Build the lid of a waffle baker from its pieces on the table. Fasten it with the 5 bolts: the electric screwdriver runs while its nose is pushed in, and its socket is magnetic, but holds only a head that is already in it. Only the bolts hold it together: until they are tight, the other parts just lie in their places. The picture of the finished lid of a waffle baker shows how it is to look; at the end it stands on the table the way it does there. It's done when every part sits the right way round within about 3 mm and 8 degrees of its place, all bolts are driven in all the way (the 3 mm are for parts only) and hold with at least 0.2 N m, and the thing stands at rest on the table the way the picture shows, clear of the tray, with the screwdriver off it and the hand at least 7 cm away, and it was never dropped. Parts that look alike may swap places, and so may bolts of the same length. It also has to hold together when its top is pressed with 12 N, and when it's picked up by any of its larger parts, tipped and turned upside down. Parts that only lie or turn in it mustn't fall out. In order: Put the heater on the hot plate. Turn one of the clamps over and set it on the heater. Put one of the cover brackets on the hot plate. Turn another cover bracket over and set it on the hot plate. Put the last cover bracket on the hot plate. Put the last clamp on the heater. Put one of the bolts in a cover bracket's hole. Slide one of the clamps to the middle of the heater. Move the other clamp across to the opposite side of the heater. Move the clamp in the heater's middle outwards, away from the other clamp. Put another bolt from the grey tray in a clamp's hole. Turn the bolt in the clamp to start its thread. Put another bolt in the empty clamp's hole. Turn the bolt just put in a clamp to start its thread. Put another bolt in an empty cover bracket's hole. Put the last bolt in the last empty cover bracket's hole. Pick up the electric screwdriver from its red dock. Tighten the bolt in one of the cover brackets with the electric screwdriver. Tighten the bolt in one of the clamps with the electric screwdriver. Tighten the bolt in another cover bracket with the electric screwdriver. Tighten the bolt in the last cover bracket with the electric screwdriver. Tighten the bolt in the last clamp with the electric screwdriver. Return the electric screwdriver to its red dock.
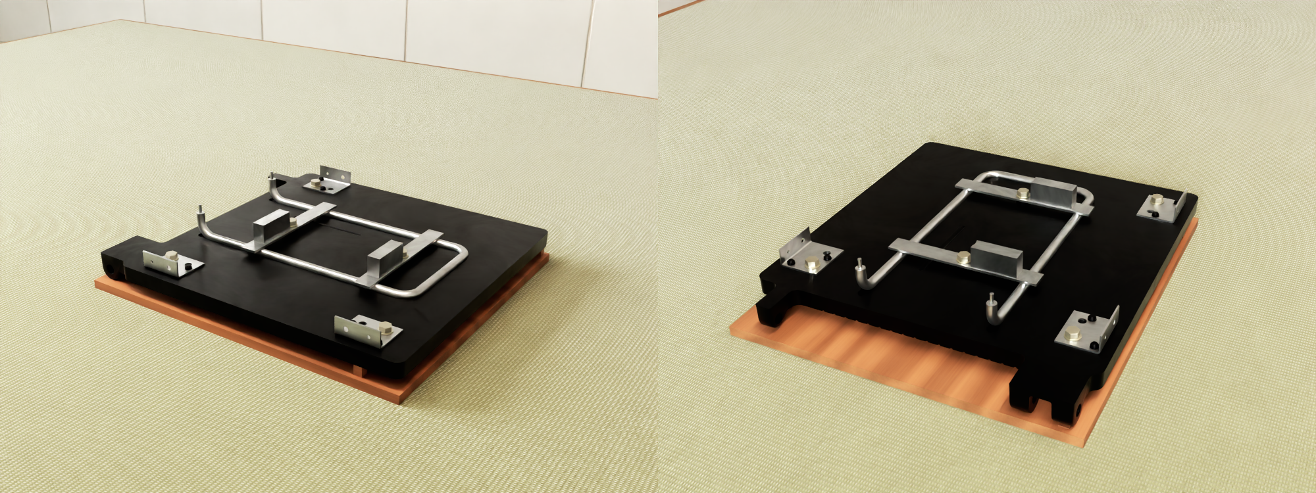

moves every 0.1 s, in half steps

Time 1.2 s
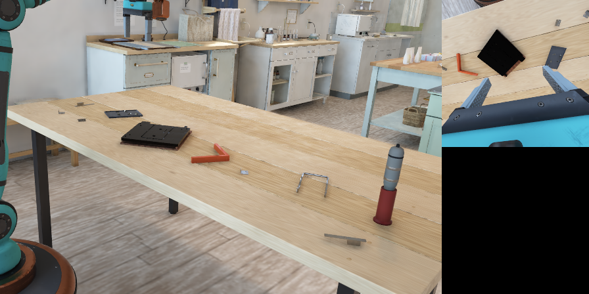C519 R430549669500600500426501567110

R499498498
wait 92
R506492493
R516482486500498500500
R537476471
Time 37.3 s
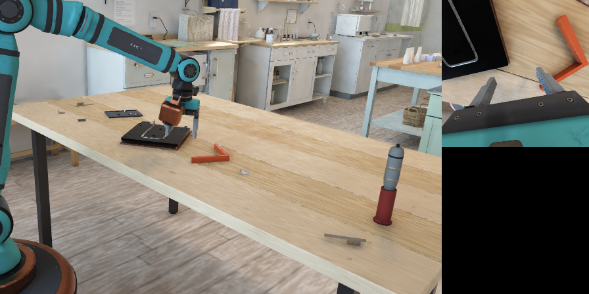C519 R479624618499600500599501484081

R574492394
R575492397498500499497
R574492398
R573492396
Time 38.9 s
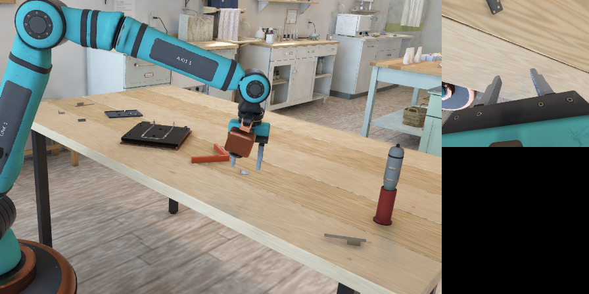C519 R530620545499600500599501485058

R570494399498502499500
R573490398
R574490398
R573490398498500499495
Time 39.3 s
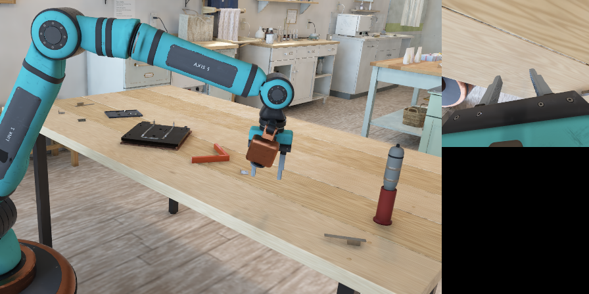C519 R543619527499600500599501484053

R574492398
R574492400501500498497
R574494400501500498500
R571494397501500498497
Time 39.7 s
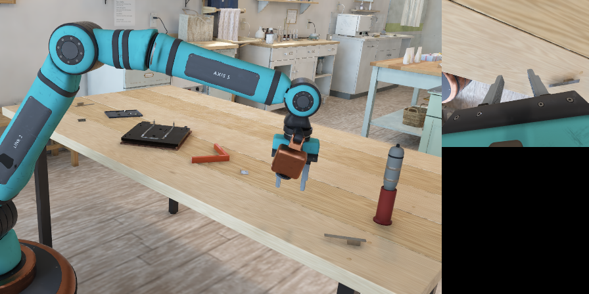C519 R557618509499600500599501484047

R571492397
R570492399498500499497
R570490401
R569490403
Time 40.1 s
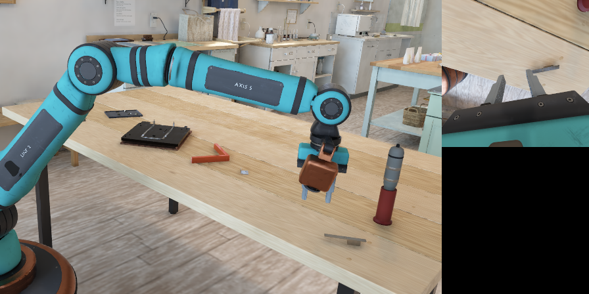C519 R569617492499600500599501484044

R564494406
R557502414
R547514430
R536522448501500498503
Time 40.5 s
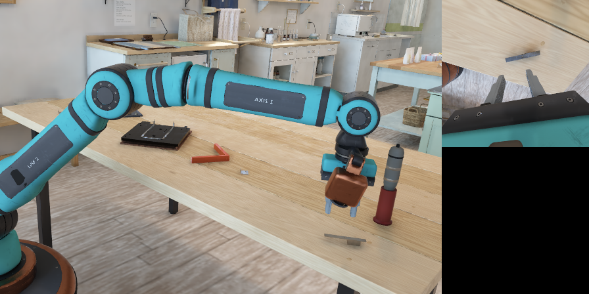C519 R580619477499600500599501484044

R524526465
R515524475500500500495
R508514488
hold
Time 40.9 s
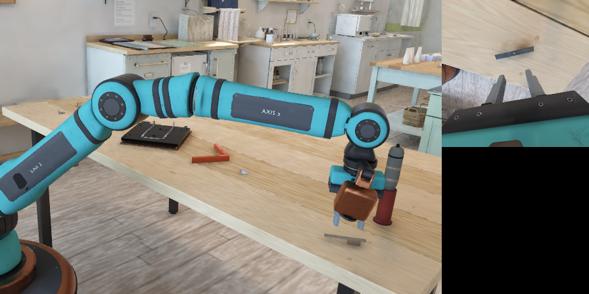C519 R583623473499600500599501484042

hold
hold
hold
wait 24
R498496499501500498517
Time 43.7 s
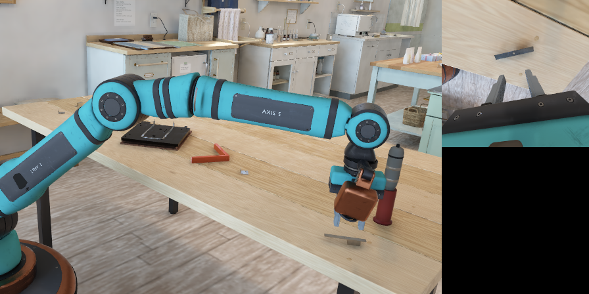C519 R583623473499600500599501484042

R500494506509500496500
R502490515520502495540
R504502528537502494500
R506518537552502492529
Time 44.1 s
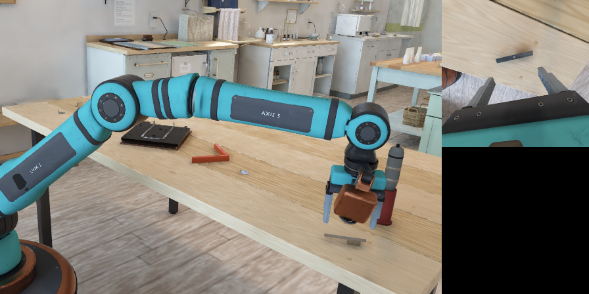C519 R584623475501599510599500484093

R507532535557500491500
R505538526555500491500
R503532518541500493500
R500528508528500496500
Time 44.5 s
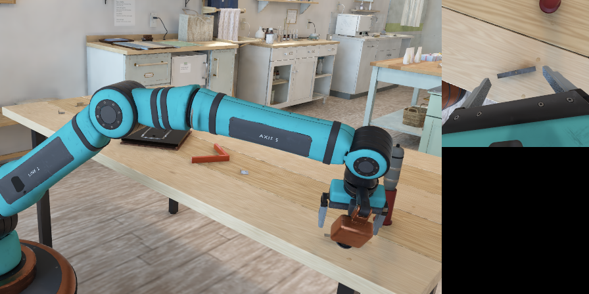C519 R585629481506591540599500484110

R499514504515500498500
hold
hold
hold
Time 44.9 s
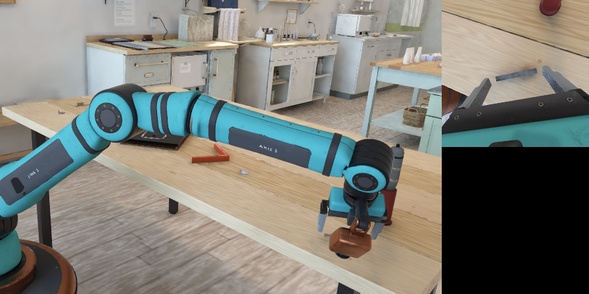C519 R585631481507588546599501484110

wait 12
R498498499
R498510499
R498524499
R496530499501500498500
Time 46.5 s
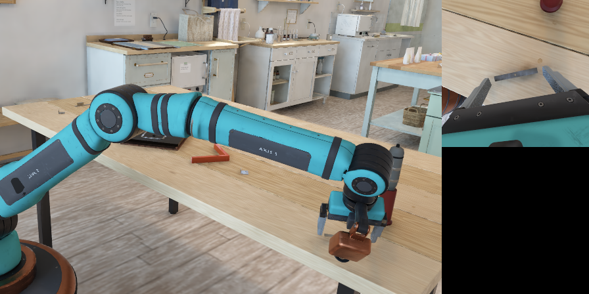C519 R585634481507588546599501484110

R496524499
R498512499
hold
hold
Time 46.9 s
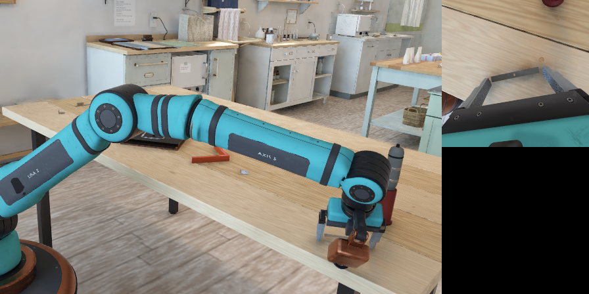C519 R585637481508588546599500484110

R496496499500500500460
R496496499500500500460
R496496499500500500460
R498496499500500500490
R498496501500500500490
R498496501500500500490
hold
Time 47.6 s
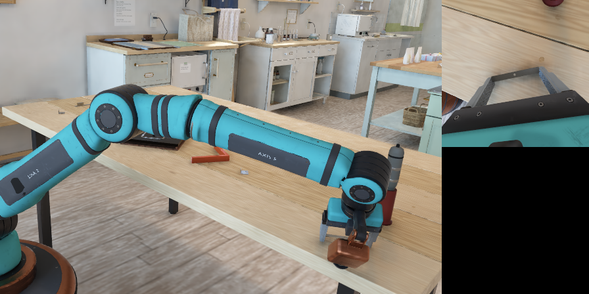C519 R585637481507588546599500484094

hold
R498496499
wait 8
R498490499489500501500
R496482501472500503500
R495478503455500506500
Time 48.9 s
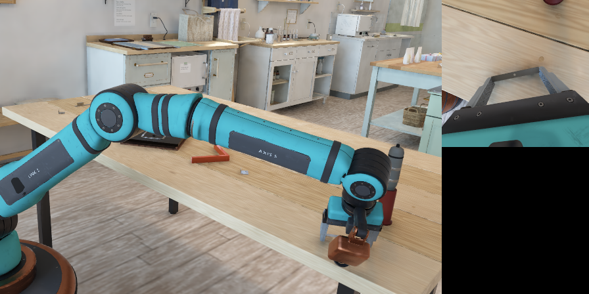C519 R585636481506591541599500484094

R497482503440500508500
R498492499433500510500
R500496500430500511500
R498496499428500511500
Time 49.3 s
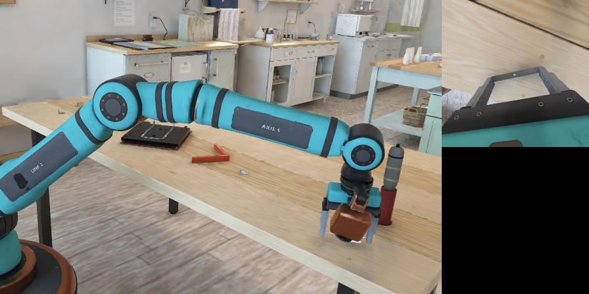C519 R585635481501600505599500484094

R498494499428500511500
R498494501428500511500
R499494502428500511500
R499498502430500511500
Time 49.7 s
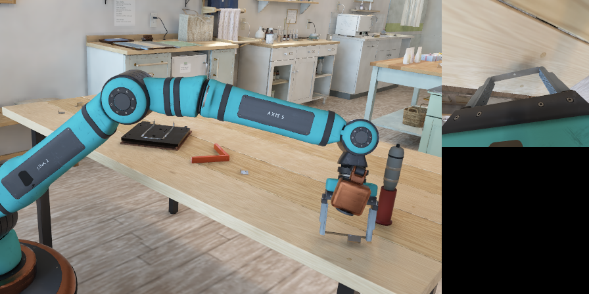C519 R585634481494593464599500483094

R499498502432500512500
R498500501441500510500
R498502501452500507500
R498504501467500505500
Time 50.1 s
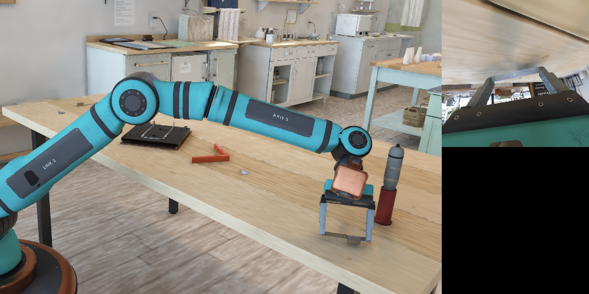C519 R585635481488573433599500483094

hold
R498500499494500500500
hold
hold
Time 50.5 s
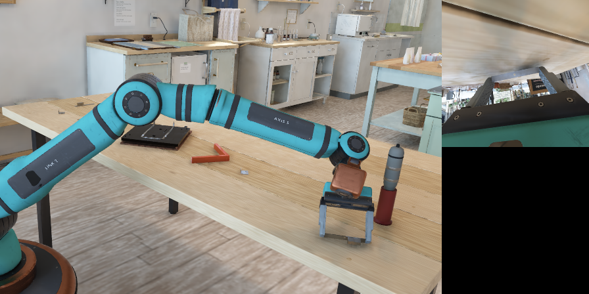C519 R585636481487568428599500483094

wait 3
R498498499
hold
R498500499
R498502499
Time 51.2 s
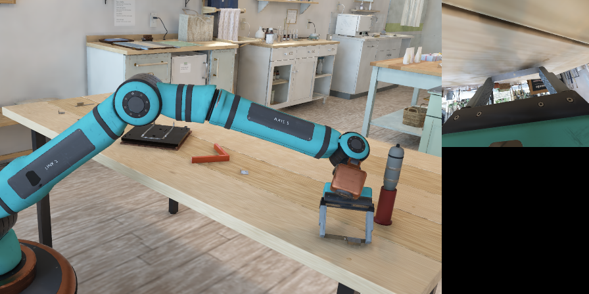C519 R585636481487568428599500483094

R498502499
R498502499
R498496499
hold
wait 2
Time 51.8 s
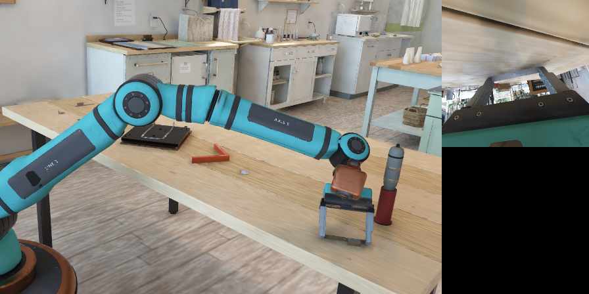C519 R585636481487568428599500483094

hold
hold
R498496499500500500516
hold
hold
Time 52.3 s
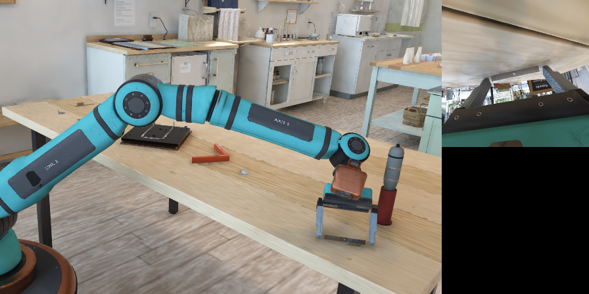C519 R585636481487568428599500483110

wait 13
R498488499
R496478499
R496468499506500500500
R496464499515500498491
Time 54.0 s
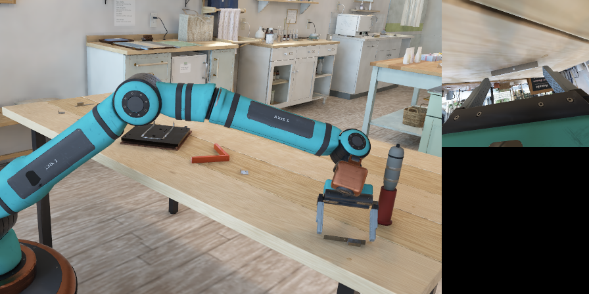C519 R585633481487569429599501483110

R494466498535500493500
R492472498555500491480
R488478499568500488500
R485484502572500487484
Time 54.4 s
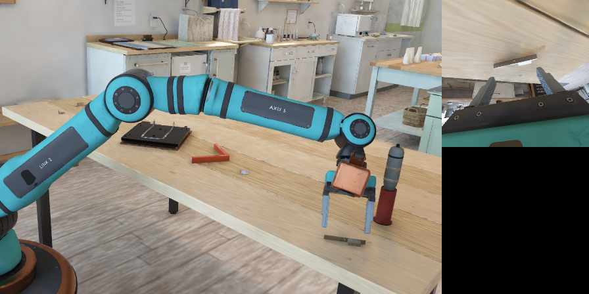C519 R584630481491586450599501483086

R485488502575500486500
R485490502574500488485
R485490500574500488500
R487492503574498488489
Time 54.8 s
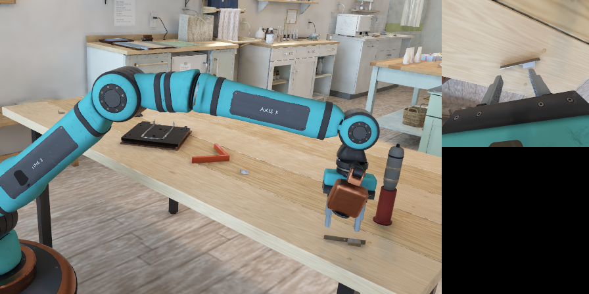C519 R582628481499600497599501483045

R485498500572500487500
R488506499566500487500
R490514497550500491500
R492516498533500495500
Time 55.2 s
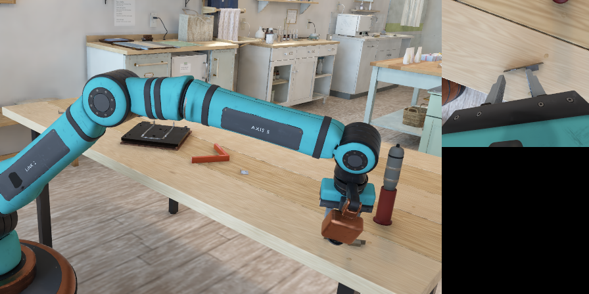C519 R580630481505595532599500484044

R496512501
R496504499507500498503
hold
R498498499502500501497
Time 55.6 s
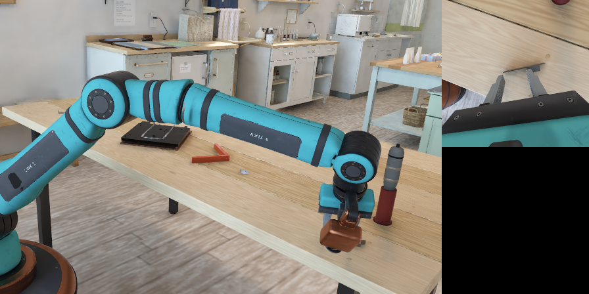C519 R580632481506593537599500484047

R498496501
R498496501500500500500
hold
hold
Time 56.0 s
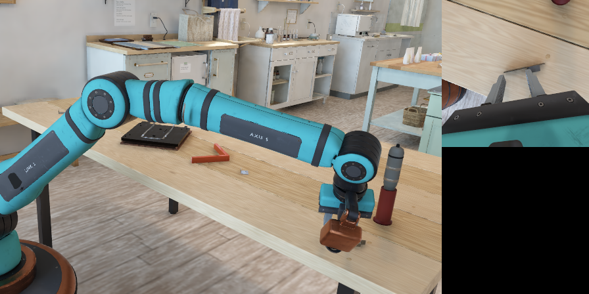C519 R580632481506593537599500484043

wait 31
R498496499
R504486499502500501500
R513476497504500499500
R530474496509498498500
R543482494513498497500
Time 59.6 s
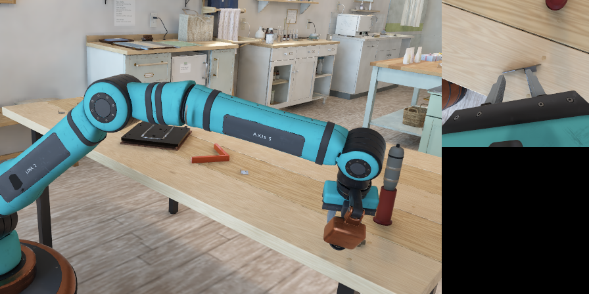C519 R582629481506592539599500484043

R546498492515498498500
R537512494513500497500
R521516498509500498500
R509516498
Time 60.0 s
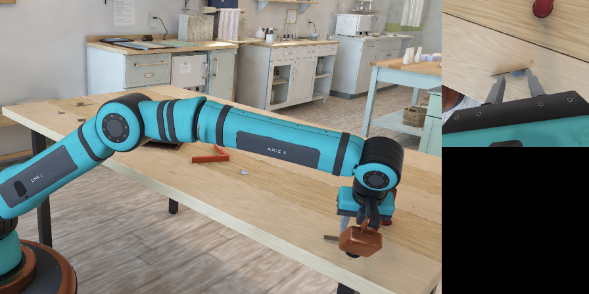C519 R590630479507589545599500485043

R500510500
hold
hold
hold
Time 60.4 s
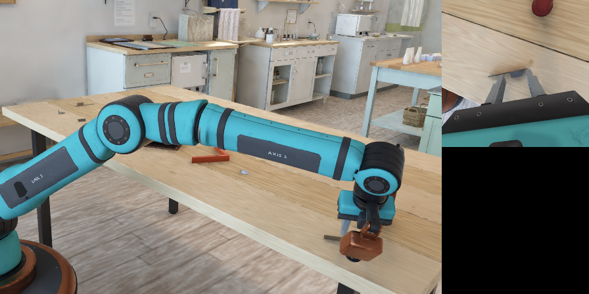C519 R590632479507588546599500485043

R498498499
hold
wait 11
R498500499
R498512499
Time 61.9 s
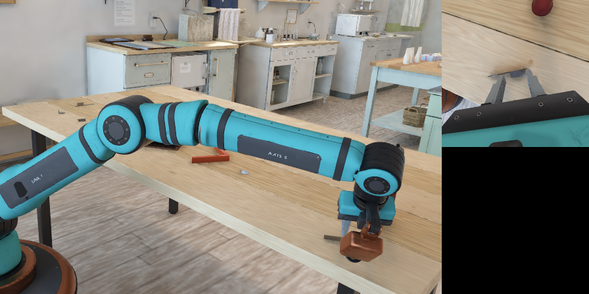C519 R590632479507589546599500485043

R499524498500502500500
R499526498
R498520499
hold
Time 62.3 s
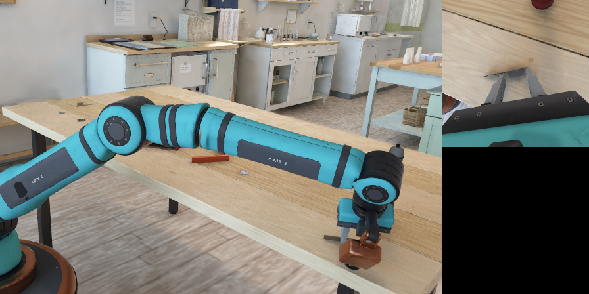C519 R590636479507588546599500484043

R498502501
hold
R498496499500500500460
R498496499500500500460
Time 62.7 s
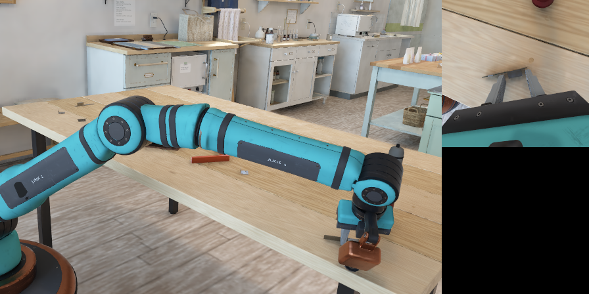C519 R590637479507589546599500484033

R498496499500500500467
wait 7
R498496499498500499500
R498488501483494501500
R499480502466486503500
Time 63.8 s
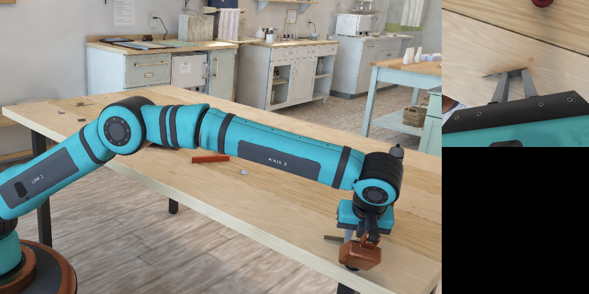C519 R590637479507590544599500485027

R499478504451478505500
R499482502441474504500
R498490499437472503500
R498490499434472500500
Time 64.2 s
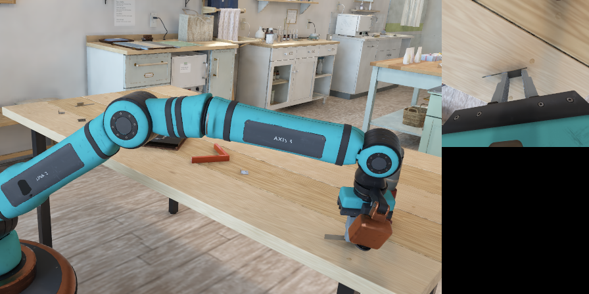C519 R591635479500599514600500499027

R496492499435472496500
R496490499434472492500
R496492501434472490500
R498490501435472488500
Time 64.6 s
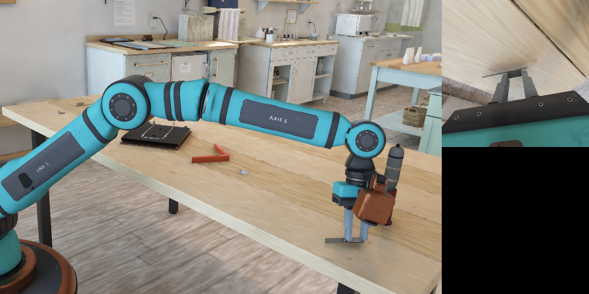C519 R590634479504597475599500516027

R498492501436472484500
R499490502436472482500
R498492501439472481500
R498496501443474480500
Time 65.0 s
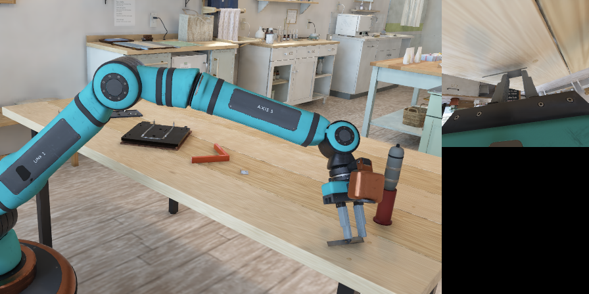C519 R590633479518580443595501532027

R497502503454478481500
R497502503465482484500
R498502501480490490500
R498498501491494495500
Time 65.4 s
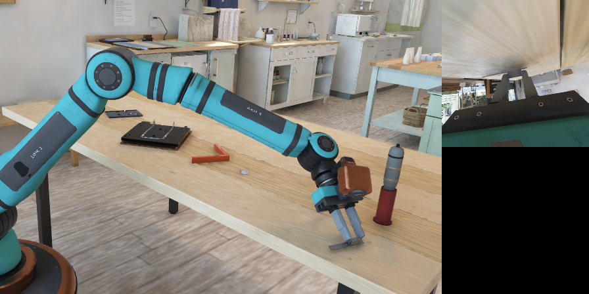C519 R590634479533562429591501542027

hold
hold
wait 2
R498498499
hold
